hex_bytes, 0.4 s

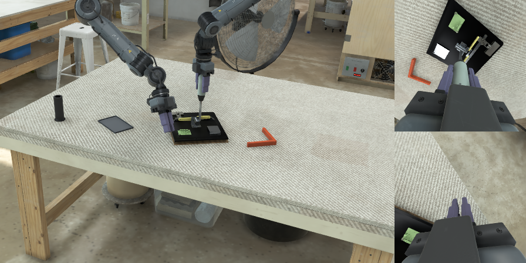R -66 775 1547, 28 82 -50, -69 -19 -70, 11. L 60 701 1808, 1 100 0, -56 0 83, 35. Base. Camera 1663, 3 45 89, 100 -6 0

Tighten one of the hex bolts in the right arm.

800800800800800800E327F57FB703800800800FED800800800
